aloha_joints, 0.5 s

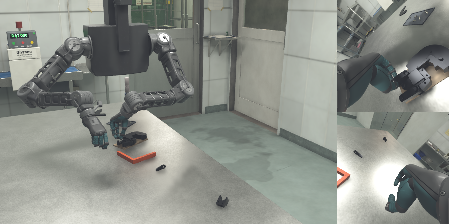R joints 27 50 -35 107 42 -64 23, 559 -261 110, 0 -1 -100, 97 26 0, 16, tips 17 25 106, 17 69 107, 6 43 74, -10 40 66. L joints 41 9 -70 91 77 -86 -88, 320 -111 54, 8 -14 -99, 91 42 2, 11, tips 16 -34 124, 24 -60 125, 7 -59 125, -10 -43 56. Torso joints 350. Base. Camera 1928 -557 700, -87 39 -30, 41 91 -1
[0.721, 0.154, -1.214, 1.588, 1.345, -1.503, -1.527, 0.11, 0.016, -0.034, 0.124, 0.024, -0.060, 0.125, 0.007, -0.059, 0.125, -0.010, -0.043, 0.056, 0.464, 0.866, -0.612, 1.862, 0.727, -1.111, 0.399, 0.17, 0.017, 0.025, 0.106, 0.017, 0.069, 0.107, 0.006, 0.043, 0.074, -0.010, 0.040, 0.066, 0.350, 0.000, 0.000, 0.000]

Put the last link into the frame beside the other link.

[0.737, 0.109, -1.221, 1.503, 1.376, -1.548, -1.523, 0.00, 0.017, -0.047, 0.119, 0.022, -0.053, 0.123, 0.006, -0.052, 0.122, -0.010, -0.043, 0.056, 0.464, 0.866, -0.613, 1.863, 0.726, -1.111, 0.400, 0.16, 0.017, 0.025, 0.106, 0.018, 0.069, 0.107, 0.006, 0.044, 0.073, -0.010, 0.040, 0.066, 0.350, 0.000, 0.000, 0.000]
